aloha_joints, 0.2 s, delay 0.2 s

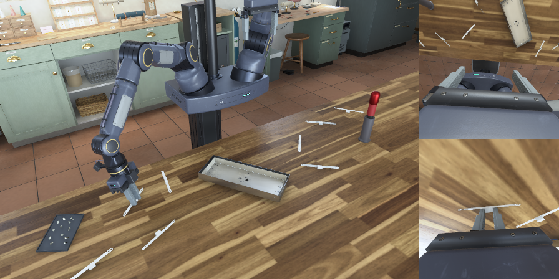R joints 44 58 -18 61 23 50 -111, 446 -592 24, 19 19 -96, -70 71 0, 18. L joints -47 26 -1 74 -13 94 47, 376 -26 477, 0 0 -100, 0 -100 0, 110. Torso joints 564. Base. Camera 1275 -712 742, -76 39 -53, 48 87 -6
[-0.826, 0.456, -0.024, 1.294, -0.230, 1.646, 0.816, 1.00, 0.765, 1.013, -0.310, 1.057, 0.407, 0.881, -1.941, 0.16, 0.564, 0.000, 0.000, 0.000]

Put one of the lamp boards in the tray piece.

[-0.826, 0.457, -0.024, 1.294, -0.231, 1.646, 0.815, 1.00, 1.052, 1.109, -0.053, 0.882, 0.591, 1.130, -2.191, 0.12, 0.564, 0.000, 0.000, 0.000]
